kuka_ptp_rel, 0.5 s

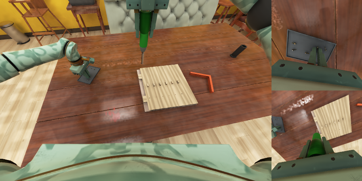R joints 115 12 -76 80 -133 139 18, 512 -30 323, -1 0 -100, 0 -100 0, 37. L joints 89 48 -96 79 -121 87 -95, 569 328 15, 1 0 -100, -98 22 -1, 7. Torso joints 243. Base. Head 0 60. Camera 175 0 500, 50 0 -87, 0 -100 0

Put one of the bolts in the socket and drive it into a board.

R: PTP_REL {A1 0.00, A2 -0.01, A3 -0.01, A4 -0.05, A5 0.00, A6 -0.01, A7 -0.03}
R: GRIP(20.3)
L: GRIP(0.0)
